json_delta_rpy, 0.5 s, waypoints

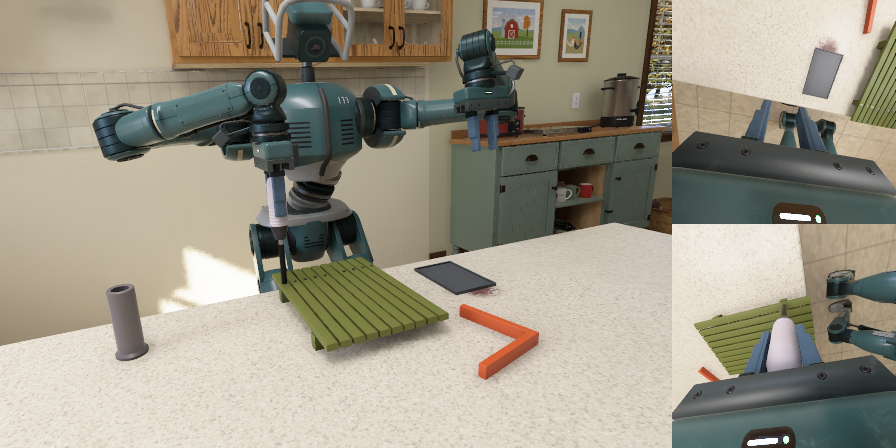R 425 -208 184, 1 1 -100, -100 0 -1, 33. L 422 264 263, 17 0 -99, 0 -100 0, 36. Base. Camera 1165 -380 343, -90 35 -25, 37 93 -5

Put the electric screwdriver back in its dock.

{"right": {"position": {"x": 0.0, "y": -0.1, "z": -3.7}, "rotation": {"roll": 0.1, "pitch": 0.1, "yaw": 0.0}, "grip": 0.00}, "left": {"position": {"x": 0.4, "y": -0.2, "z": -0.2}}}
